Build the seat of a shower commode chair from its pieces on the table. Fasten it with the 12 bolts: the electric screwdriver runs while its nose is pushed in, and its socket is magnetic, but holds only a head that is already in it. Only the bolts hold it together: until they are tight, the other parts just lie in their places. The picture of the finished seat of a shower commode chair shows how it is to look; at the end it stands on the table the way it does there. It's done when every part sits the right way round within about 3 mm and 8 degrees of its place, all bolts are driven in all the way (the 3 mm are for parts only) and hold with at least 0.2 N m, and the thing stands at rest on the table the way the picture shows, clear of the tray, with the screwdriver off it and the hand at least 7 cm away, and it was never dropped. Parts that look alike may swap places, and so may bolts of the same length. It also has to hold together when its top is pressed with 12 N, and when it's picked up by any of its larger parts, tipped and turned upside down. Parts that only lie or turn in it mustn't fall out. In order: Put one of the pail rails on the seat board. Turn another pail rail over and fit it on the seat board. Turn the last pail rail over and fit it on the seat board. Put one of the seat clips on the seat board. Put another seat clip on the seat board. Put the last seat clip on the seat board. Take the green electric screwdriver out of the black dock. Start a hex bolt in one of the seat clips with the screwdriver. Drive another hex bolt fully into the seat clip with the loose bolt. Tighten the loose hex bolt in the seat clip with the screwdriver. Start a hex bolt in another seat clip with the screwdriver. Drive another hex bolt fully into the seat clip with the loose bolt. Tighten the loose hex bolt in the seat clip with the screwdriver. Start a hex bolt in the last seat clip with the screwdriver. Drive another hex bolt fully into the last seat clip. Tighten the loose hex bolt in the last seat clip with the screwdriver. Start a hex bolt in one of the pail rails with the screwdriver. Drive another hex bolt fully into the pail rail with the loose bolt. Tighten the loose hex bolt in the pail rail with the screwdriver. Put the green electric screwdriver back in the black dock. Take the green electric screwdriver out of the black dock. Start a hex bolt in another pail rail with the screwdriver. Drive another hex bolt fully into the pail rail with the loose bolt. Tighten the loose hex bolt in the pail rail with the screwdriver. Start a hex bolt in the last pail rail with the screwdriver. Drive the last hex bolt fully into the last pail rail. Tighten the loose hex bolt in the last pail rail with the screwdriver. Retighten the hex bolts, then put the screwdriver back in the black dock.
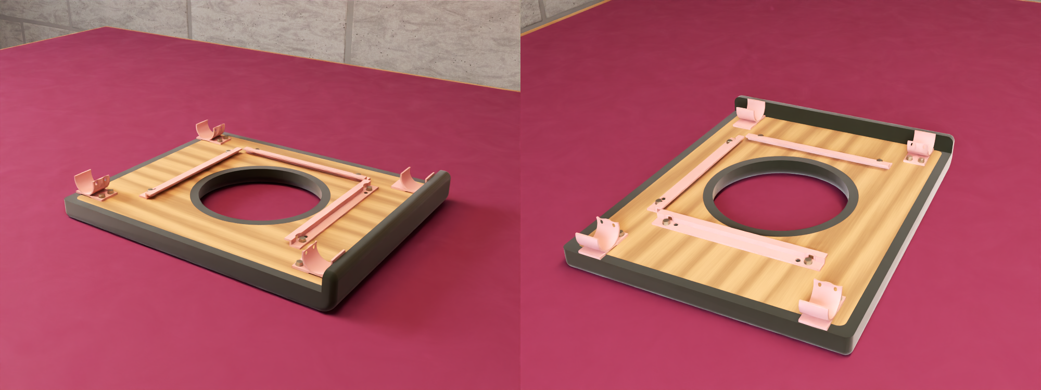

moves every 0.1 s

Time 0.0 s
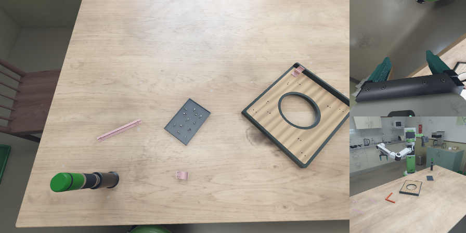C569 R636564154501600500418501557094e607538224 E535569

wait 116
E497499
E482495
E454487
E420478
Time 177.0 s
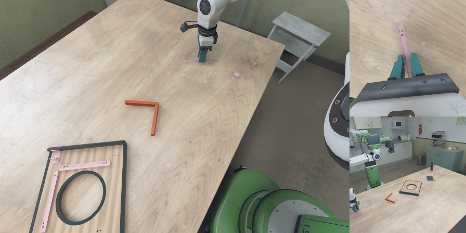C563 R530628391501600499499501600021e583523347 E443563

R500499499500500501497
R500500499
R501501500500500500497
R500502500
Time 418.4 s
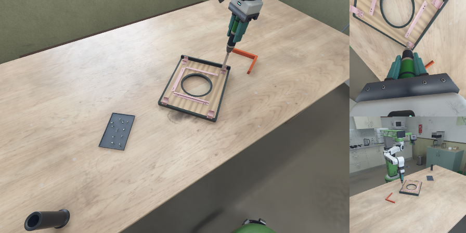C559 R556589388500600500463500593031e600529318 E469559

R500504501
R500504500
R501504500
R501504500
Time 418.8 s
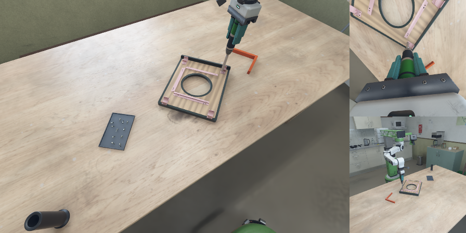C559 R557591389500600500463500593031e599530318 E469559

R501504500
R500503500
R500501501
R500500501
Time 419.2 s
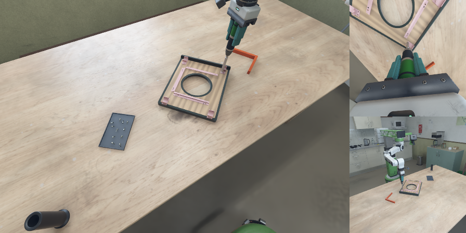C559 R557593389500600500463500593031e599531318 E469559

R500500501
R500501500
R500502500
R501503499
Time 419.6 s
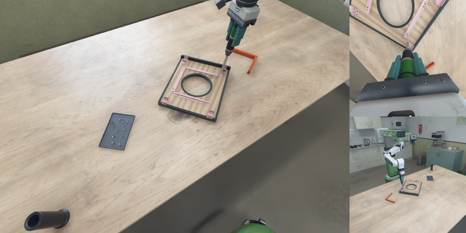C559 R557593389500600500463500593031e599531318 E469559

R500499500
R500498500
hold
hold
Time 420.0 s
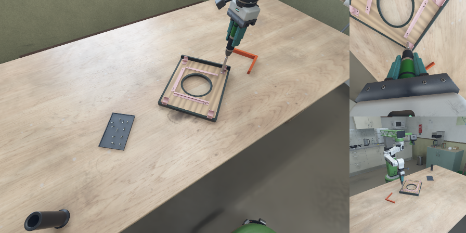C559 R557593389500600500463500593031e599531318 E469559

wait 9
R500499500
R500499501
R500500501
hold
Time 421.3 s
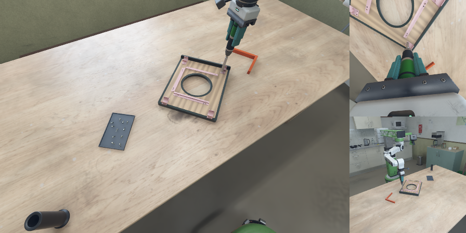C559 R557593390500600500462500593031e599531318 E469559

R500500499
hold
R501499499
R500500500
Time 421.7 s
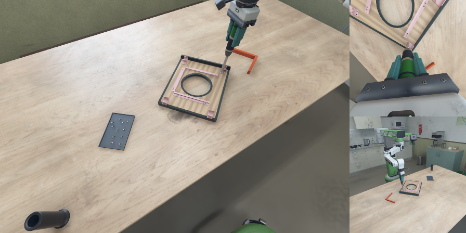C559 R557594389500600500463500593031e599531318 E469559

R500501500
R500501500
R500500500
R500500500
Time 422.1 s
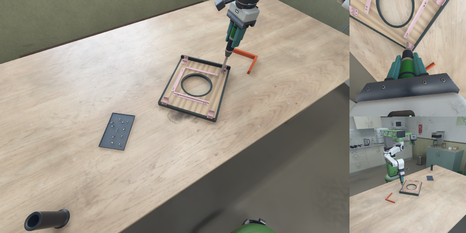C559 R557595390500600499463501593031e599532318 E469559

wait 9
R500500501
R500499501
R499499499
R499499497
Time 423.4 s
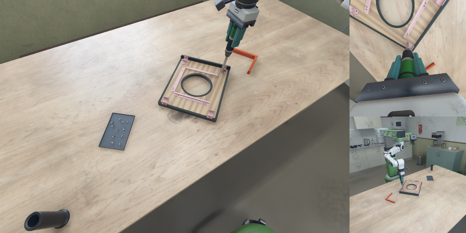C559 R557595390500600499463501593031e598532318 E469559

R501499499
R503500501
R500500502
R497499501
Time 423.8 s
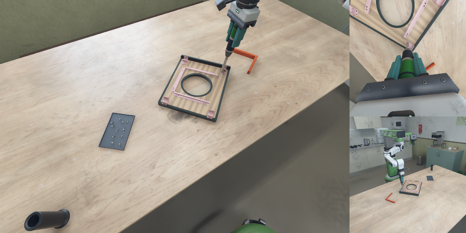C559 R557595390500600499463501593031e599532318 E469559

R499499499
R502500497
hold
R500501499
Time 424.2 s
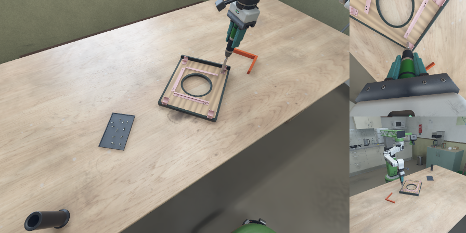C559 R557595389500600501463499593031e600532318 E469559

R500503500
R500504500
R500505501
hold
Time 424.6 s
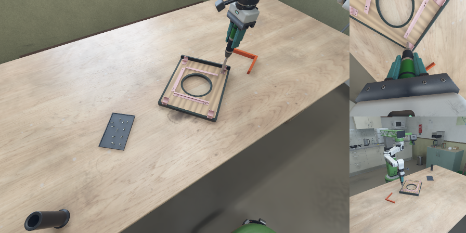C559 R557595389500600500463500593031e599532318 E469559

hold
hold
hold
hold
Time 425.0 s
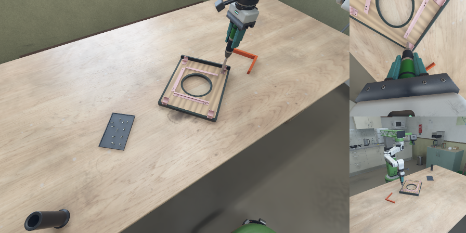C559 R557595390500600500463500593031e599532318 E469559

hold
hold
hold
hold
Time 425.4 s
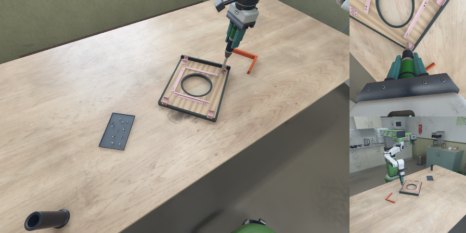C559 R557595390500600500463500593031e599532318 E469559

hold
hold
hold
hold
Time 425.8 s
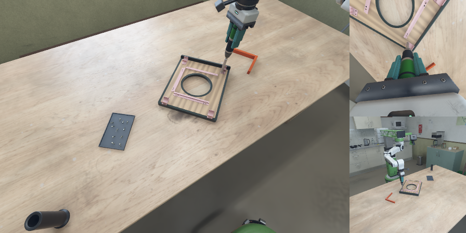C559 R557595390500600500463500593031e599532318 E469559

hold
hold
R500501500
R500500500
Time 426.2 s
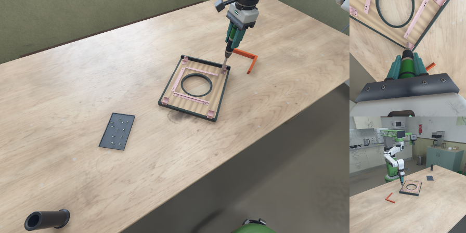C559 R557595390500600500463500593031e599532318 E469559

R500498500
R500498500
hold
hold
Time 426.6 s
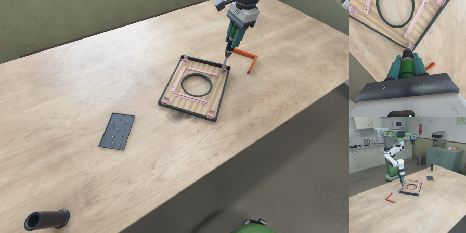C559 R557595389500600500463500593031e599532318 E469559

hold
hold
hold
hold
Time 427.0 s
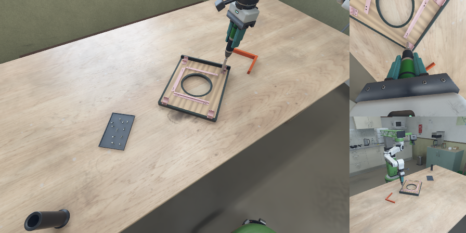C559 R557595389500600500463500593031e599532318 E469559

hold
hold
hold
hold
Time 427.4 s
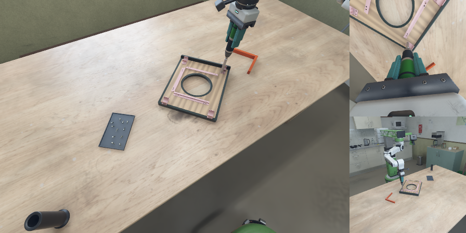C559 R557595389500600499463501593031e599532318 E469559

hold
hold
hold
hold
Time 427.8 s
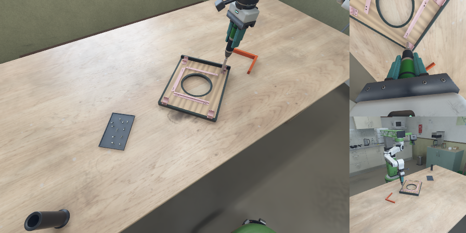C559 R557595390500600499463501593031e599532318 E469559

hold
hold
hold
hold
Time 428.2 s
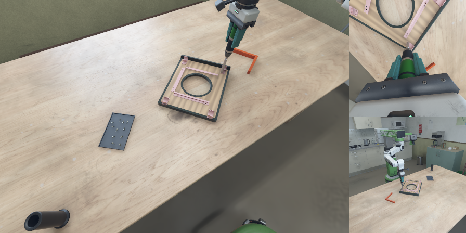C559 R557595390500600499463501593031e599532318 E469559

hold
R501499497502500500500
R502500495504500501500
R505501489508500504500
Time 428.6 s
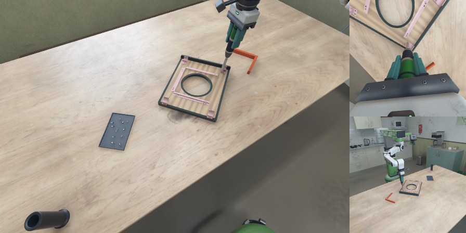C559 R557595388499600502462498593031e601532317 E469559

R508502482514500506500
R512504476519500508500
R514505473521500510500
R513507475520500509500
